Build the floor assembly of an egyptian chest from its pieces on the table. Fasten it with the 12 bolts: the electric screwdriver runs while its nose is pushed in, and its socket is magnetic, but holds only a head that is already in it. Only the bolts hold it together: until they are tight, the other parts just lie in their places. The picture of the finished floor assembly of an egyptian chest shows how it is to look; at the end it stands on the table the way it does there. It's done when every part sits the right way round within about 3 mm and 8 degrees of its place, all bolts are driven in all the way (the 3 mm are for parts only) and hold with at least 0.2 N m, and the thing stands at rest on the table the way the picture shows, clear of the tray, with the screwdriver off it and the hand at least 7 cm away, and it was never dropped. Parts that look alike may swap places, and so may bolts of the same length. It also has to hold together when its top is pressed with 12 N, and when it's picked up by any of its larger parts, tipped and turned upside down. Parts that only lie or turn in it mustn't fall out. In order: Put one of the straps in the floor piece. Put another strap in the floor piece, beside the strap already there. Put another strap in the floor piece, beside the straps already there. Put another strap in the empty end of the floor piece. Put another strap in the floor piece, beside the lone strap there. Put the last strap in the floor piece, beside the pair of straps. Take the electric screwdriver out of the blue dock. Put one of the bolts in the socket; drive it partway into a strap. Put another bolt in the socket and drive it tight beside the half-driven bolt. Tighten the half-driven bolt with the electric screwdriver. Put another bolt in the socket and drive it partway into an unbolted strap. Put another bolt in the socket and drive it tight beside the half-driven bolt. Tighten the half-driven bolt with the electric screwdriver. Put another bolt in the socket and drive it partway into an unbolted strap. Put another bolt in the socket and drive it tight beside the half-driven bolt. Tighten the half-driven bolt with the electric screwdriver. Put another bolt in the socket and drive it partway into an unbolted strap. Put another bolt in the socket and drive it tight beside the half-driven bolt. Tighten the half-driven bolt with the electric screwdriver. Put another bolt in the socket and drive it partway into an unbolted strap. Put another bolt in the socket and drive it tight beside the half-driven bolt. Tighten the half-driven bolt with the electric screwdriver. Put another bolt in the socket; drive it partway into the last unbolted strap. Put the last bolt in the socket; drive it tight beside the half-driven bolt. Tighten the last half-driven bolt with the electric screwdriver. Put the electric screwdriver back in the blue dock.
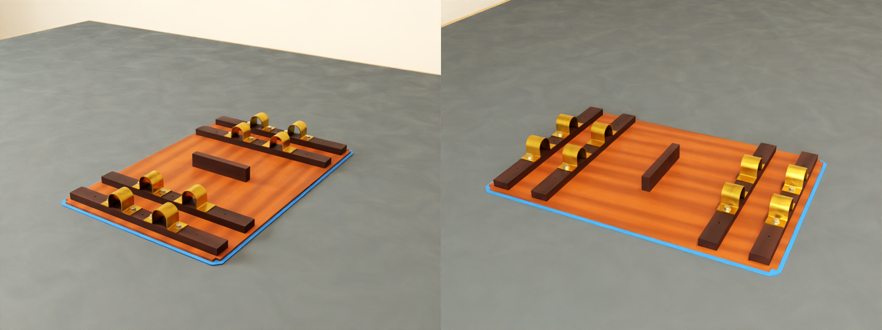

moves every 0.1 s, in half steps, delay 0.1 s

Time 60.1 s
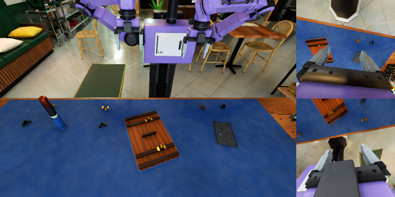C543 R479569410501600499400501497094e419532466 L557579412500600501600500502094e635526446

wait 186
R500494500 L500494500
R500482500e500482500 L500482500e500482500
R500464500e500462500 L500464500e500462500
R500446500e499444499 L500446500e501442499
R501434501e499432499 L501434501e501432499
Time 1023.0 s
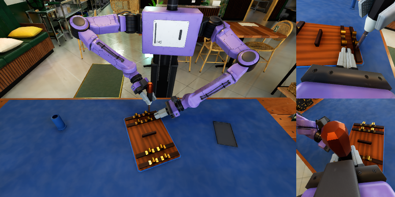C543 R508629382559555441429499429035e410556446 L512655378412545485483500599005e626581410

hold
hold
hold
hold
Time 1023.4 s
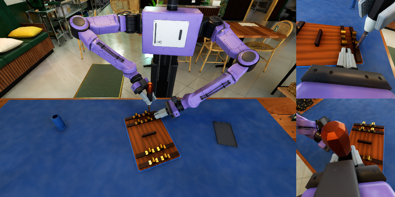C543 R508629382559555441429499429035e410556446 L512655378412545485483500599005e626581410

hold
R499506499
R499508499
R499510499
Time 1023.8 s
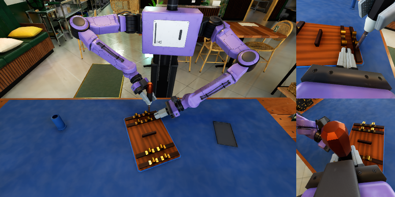C543 R508630382559555441429499429035e410556446 L512655378412545485483500599005e626581410

R500512500
R500514500
hold
R499512499503500500500
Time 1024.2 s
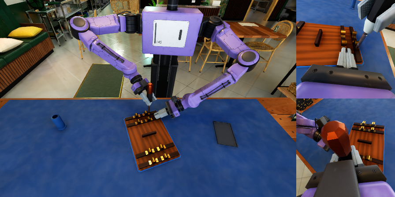C543 R508631382559555440429499429035e410557446 L512655378412545485483500599005e626581410

hold
R501508499
R501508499
hold
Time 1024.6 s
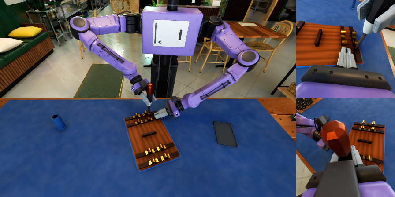C543 R508631382559555441429499429035e411557445 L512655378412545485483500599005e626581410

hold
hold
hold
hold
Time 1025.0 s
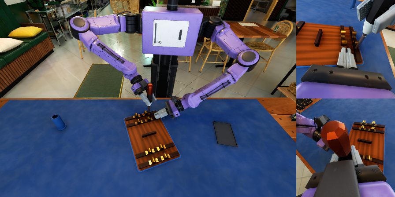C543 R508631382559555441429499429035e411557445 L512655378412545485483500599005e626581410

R500506500
hold
hold
R500508500
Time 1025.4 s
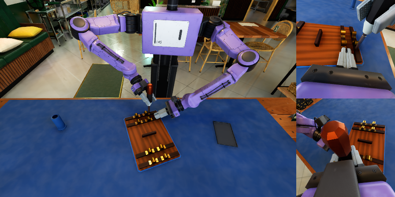C543 R508631382559555441430499429035e411557445 L512655378412545485483500599005e626581410

hold
hold
hold
hold
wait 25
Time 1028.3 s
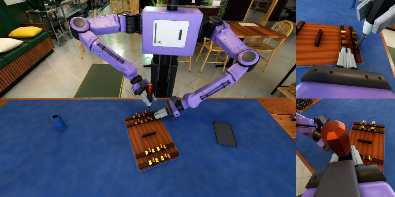C543 R508631382559555441429499429035e411557445 L512655378412545485483500599005e626581410

hold
hold
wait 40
R500502500
R500494500
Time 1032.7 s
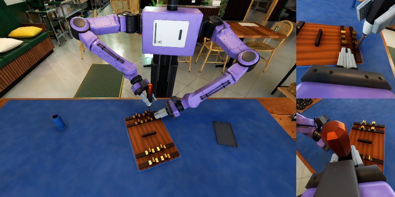C543 R508631382559555441429499429035e411557445 L512655378412545485483500599005e626581410

R500486500
R499478501
R500462500
R501446501
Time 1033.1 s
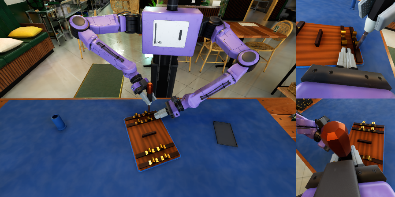C543 R508628382559555441429500429035e410554446 L512655378412545485483500599005e626580410

R500434500
R497426497 L503506503
R484424496503502500500e495436532 L508494503
R466430491506504497500 L516480504
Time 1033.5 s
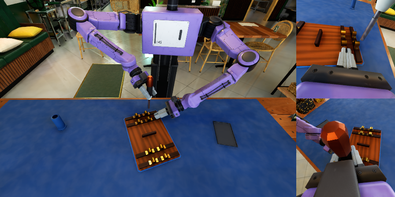C543 R507616382559555441429500429035e410544449 L513655378412546485483500599005e626580410

R439444487510508496500 L523458503
R417458484513510496500 L530442499500500497536
R396472479518514496500 L540434492501500490500
R381480474520518495500 L547430479503502483500
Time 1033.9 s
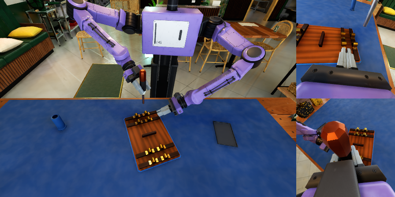C543 R495609380557558442426507433035e409532459 L518646378413547485483500599034e631571410

R369484472521520496500 L560430461506502475500
R362486473521520496500 L571430447506502466500
R357486472520522497500 L583428436506500460500
R357488472518522496500 L590426431506498458500
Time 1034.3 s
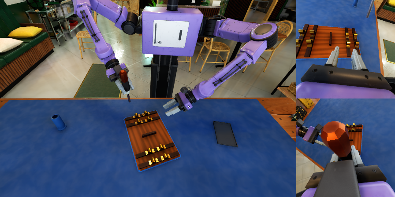C543 R473606375553564444419517443035e417516464 L529635371422561488484500599041e624541407

R359488470516524499500 L590428431506498458500
R360490472513524502500 L584434434506498460500
R362488473508528506500e527474493 L568446447505500468500
R362486473504530507500 L550460462503500475500
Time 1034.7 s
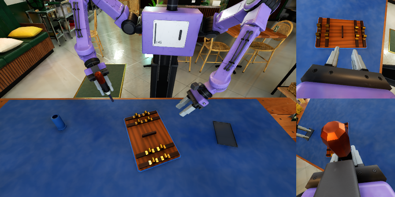C543 R449605370545568442412521457035e422509464 L543624360437577490483500599041e608517413

R363486475499532510500 L530478479
R363486475496534513500
R363488475490534515500 L504498499
R363488472487536515500
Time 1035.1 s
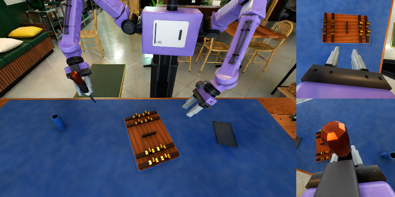C543 R429603366532569435406516471035e423509465 L547621358442581490483500599041e603513415

R360488472484536515500
R360486472483536514500
R359484473480534514500
R366486475479532513500
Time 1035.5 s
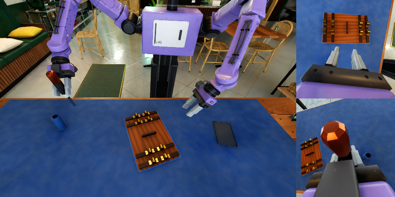C543 R402601360509564424400506493035e416515468 L547621358443581490483500599041e603513415

R383496475480530511500
R405510478484524510500
R436528484490516507500
R463538491
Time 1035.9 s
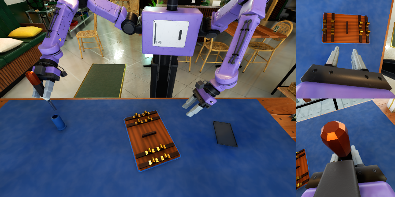C543 R385602356495556418400501506035e409526470 L547621358443581490483500599041e603513415

R484536496496504501500
R494528500
R499516501
hold
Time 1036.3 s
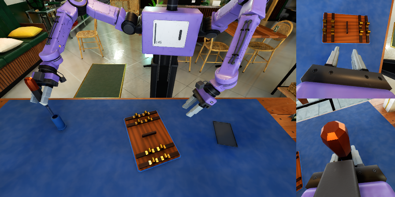C543 R382608355493555417400500508035e406533471 L547621358443581490483500599041e603513415

hold
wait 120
R503500500
R503508500501500499500
R503520500
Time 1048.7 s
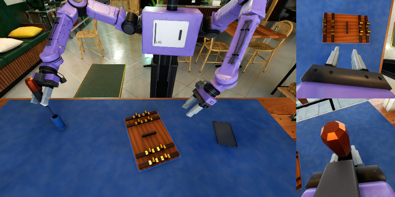C543 R383608355493555417400500508035e405534471 L547621358443581490483500599041e603513415

R503534500503500500500
R501548501
R501560501
R503566503
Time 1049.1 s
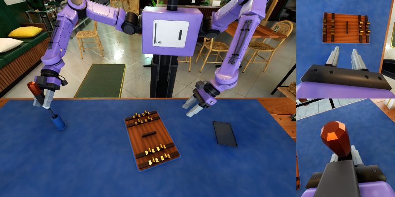C543 R383615355493556418400500508035e404539470 L547621358443581490483500599041e603513415

R501566504
R501558504
R501546504
R500530503
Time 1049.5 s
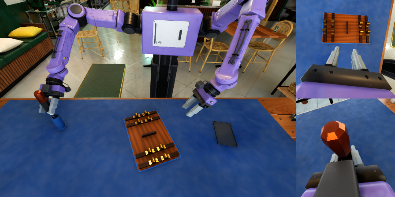C543 R383626355493556418400500508035e402549470 L547621358443581490483500599041e603513415

hold
hold
hold
hold
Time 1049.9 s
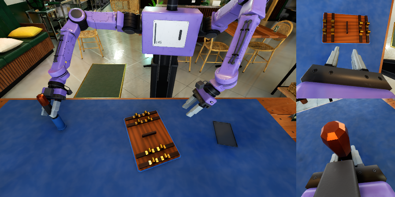C543 R383629355493556417400500508035e401552470 L547621358443581490483500599041e603513415

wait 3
R501502501
R501506501
R501510501
R501510501
R501510501
